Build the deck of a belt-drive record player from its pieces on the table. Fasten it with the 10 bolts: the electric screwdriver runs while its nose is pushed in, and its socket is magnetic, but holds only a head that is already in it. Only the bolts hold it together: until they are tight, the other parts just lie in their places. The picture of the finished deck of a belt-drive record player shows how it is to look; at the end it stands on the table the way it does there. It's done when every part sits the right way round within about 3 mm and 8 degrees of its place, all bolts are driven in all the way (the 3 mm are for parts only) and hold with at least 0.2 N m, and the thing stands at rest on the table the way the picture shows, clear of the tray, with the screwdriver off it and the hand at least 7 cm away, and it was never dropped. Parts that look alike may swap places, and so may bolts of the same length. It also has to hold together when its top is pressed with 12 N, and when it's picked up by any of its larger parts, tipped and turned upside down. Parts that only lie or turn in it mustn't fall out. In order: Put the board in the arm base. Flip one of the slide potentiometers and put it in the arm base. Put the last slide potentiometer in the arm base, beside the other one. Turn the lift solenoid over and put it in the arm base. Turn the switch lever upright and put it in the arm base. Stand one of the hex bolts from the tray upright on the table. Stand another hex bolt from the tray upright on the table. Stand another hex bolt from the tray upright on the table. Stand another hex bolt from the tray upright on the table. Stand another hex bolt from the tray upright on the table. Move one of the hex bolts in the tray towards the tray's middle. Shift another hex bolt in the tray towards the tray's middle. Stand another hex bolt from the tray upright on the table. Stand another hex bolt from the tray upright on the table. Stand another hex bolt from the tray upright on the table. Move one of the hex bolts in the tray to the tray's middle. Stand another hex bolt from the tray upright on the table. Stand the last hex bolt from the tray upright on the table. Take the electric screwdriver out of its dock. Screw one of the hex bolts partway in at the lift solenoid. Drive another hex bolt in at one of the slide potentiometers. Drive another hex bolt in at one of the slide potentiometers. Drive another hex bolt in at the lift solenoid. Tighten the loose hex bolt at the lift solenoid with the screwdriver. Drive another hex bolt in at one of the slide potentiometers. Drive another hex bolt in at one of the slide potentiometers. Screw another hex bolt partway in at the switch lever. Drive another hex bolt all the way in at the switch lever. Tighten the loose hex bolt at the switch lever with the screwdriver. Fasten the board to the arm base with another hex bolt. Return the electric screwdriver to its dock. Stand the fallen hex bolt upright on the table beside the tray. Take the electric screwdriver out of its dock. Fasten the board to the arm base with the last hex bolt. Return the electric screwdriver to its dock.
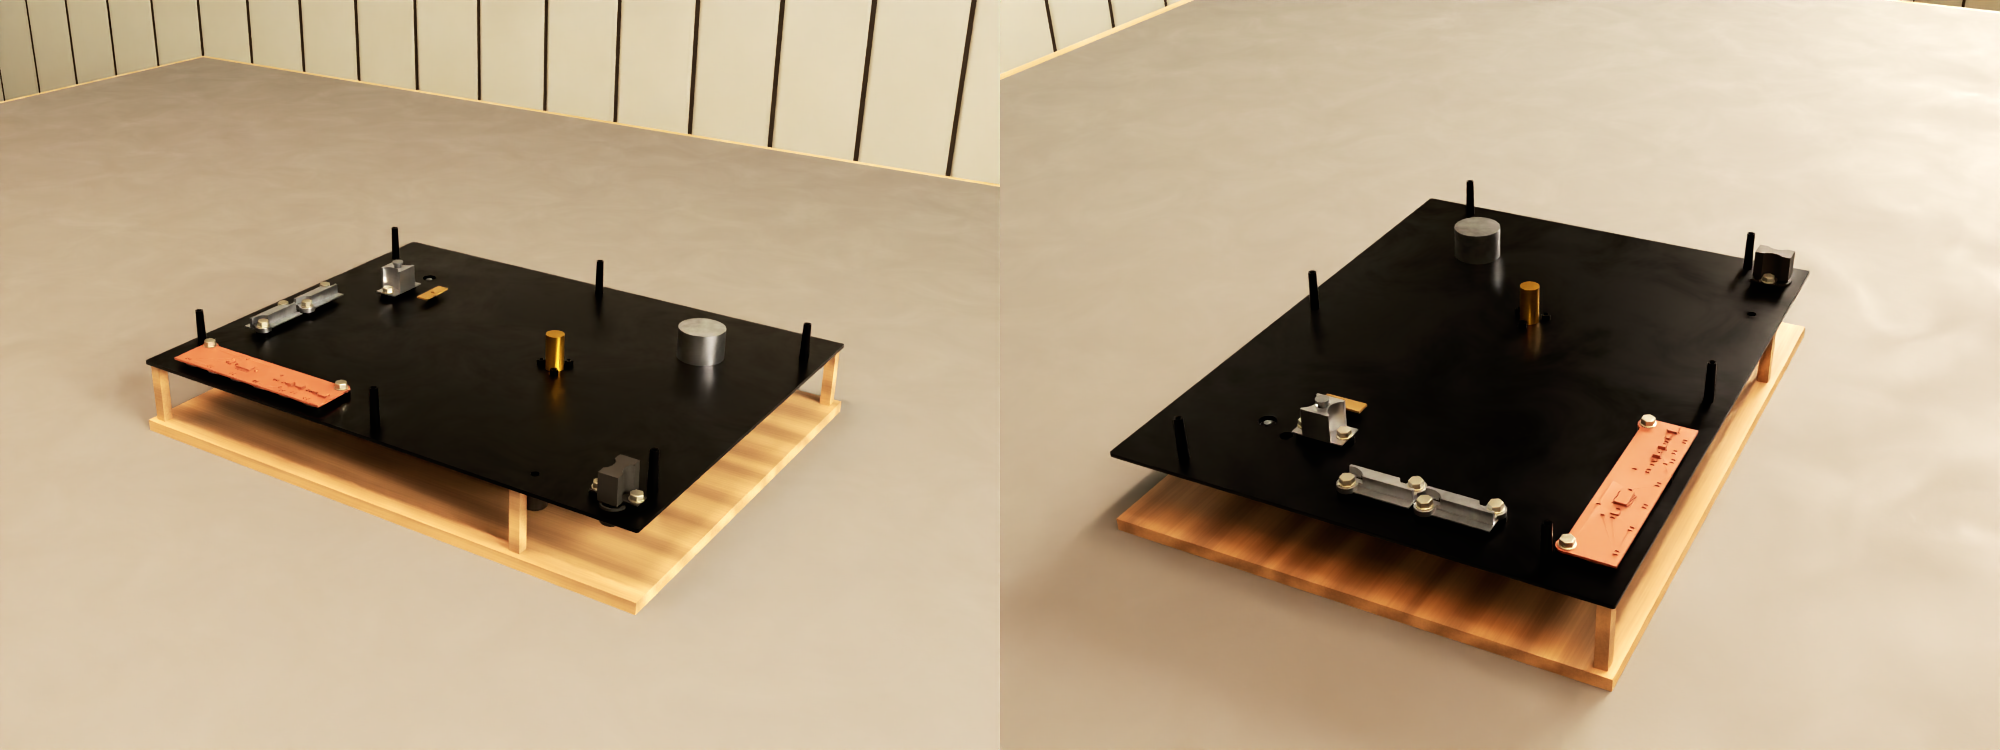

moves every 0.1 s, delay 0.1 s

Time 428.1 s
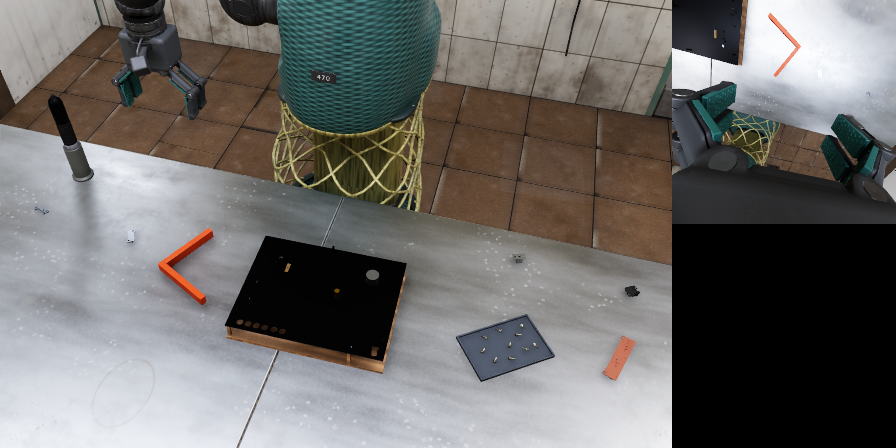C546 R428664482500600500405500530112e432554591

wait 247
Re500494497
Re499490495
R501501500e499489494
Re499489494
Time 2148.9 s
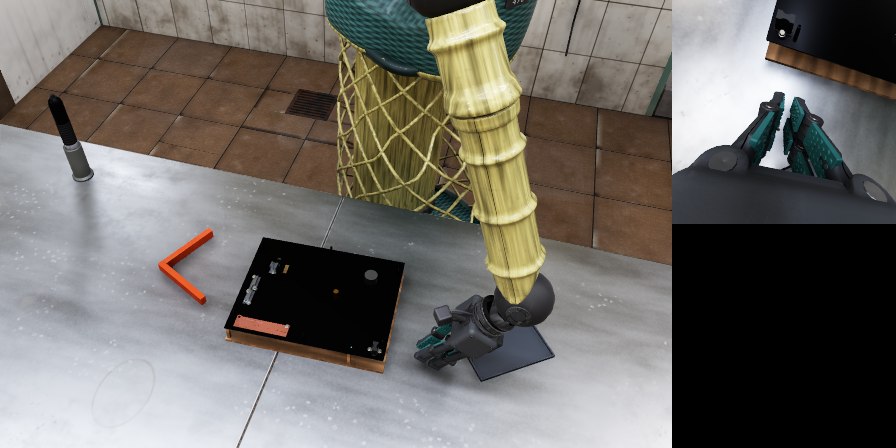C546 R544739403451586513526500597011e536580433

R500502500
R500502500
R500502500
R500499500
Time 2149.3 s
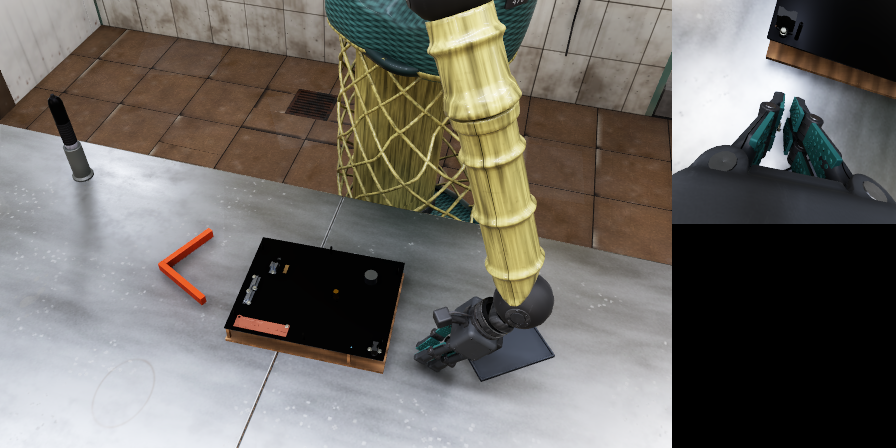C546 R544740403451586513526500597011e536581432

hold
R500500501
hold
hold
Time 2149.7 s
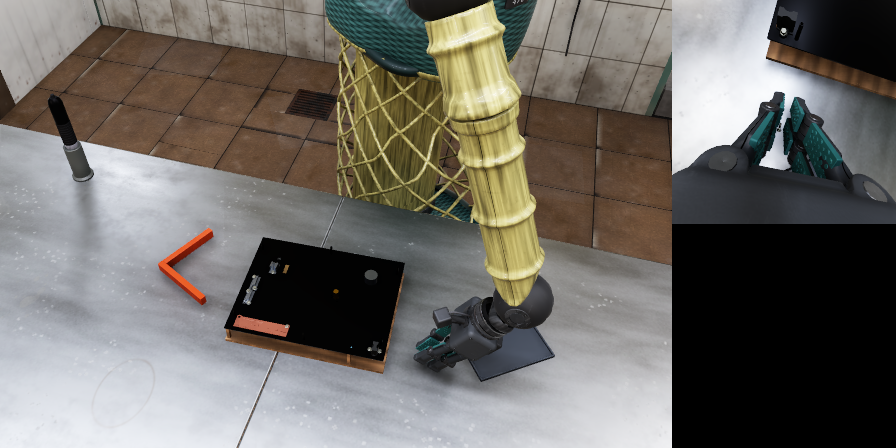C546 R544740403451586513526500597011e535581432

hold
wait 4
R501499500
R502499500499500500497
hold
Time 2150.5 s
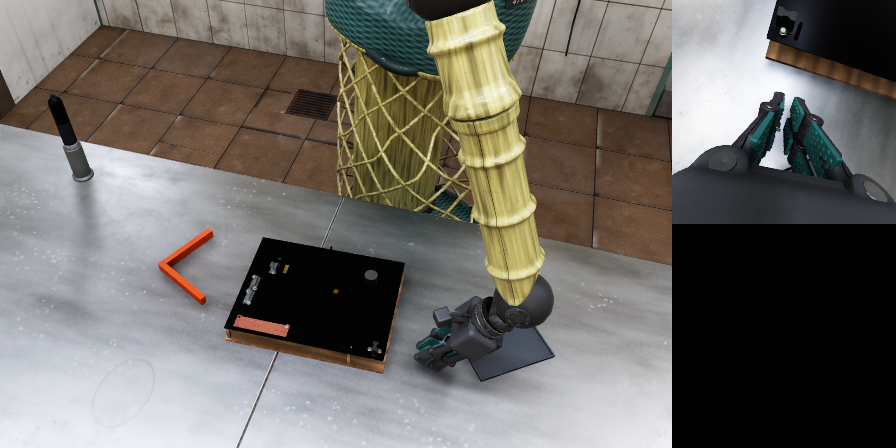C546 R544740403451586513526500597011e536581432

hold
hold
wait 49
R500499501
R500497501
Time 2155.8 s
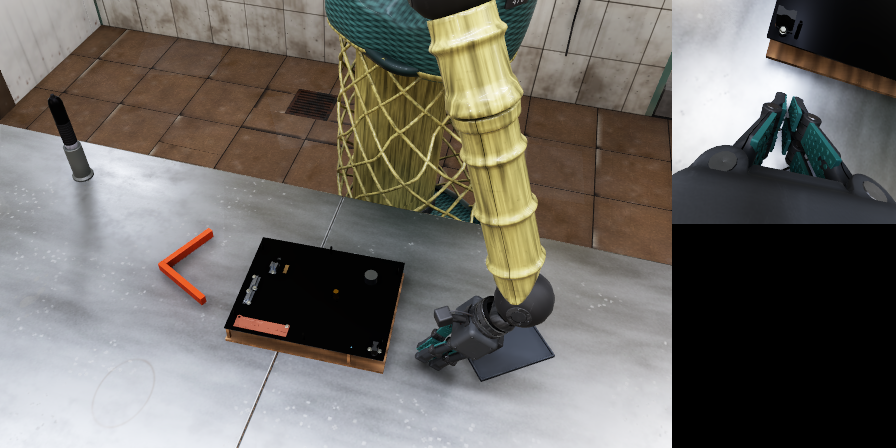C546 R544740403451587512526501597007e536581432

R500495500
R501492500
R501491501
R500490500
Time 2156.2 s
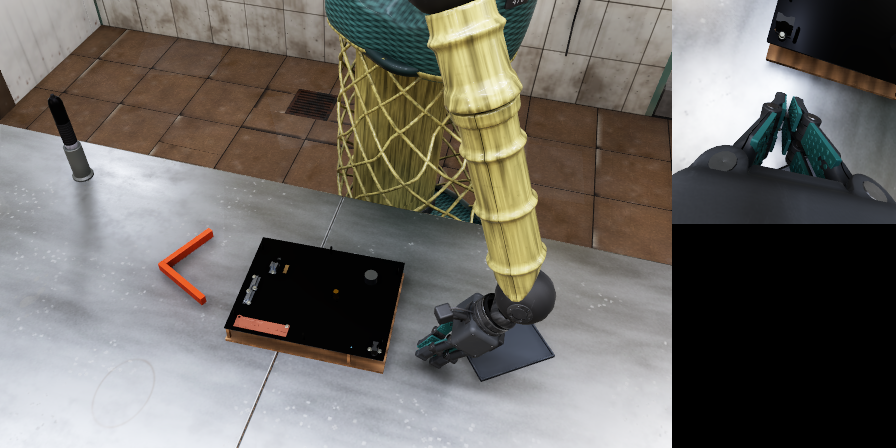C546 R545737403452587512526501597007e535579433

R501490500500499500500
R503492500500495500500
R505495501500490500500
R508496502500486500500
